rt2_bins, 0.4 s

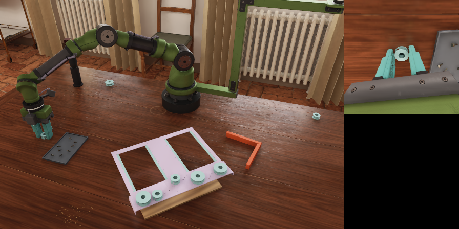R 397 -410 774, 0 0 -100, -18 98 0, 32. Camera 1028 359 1478, -76 -30 -58, -35 93 -1

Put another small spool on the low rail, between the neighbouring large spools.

0 128 129 134 128 128 132 185
